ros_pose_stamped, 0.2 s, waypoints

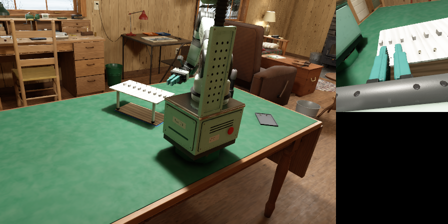R 363 -118 942, -33 92 -19, 94 34 -1, 13. Camera -661 738 1392, 69 -58 -42, -61 -79 8
pose: {position: {x: 0.3629, y: -0.1175, z: 0.9420}, orientation: {x: -0.446, y: -0.630, z: -0.365, w: 0.521}}
gripper: {position: 0.0130}

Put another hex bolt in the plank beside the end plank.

pose: {position: {x: 0.3364, y: -0.1625, z: 0.9444}, orientation: {x: -0.447, y: -0.676, z: -0.351, w: 0.470}}
gripper: {position: 0.0280}
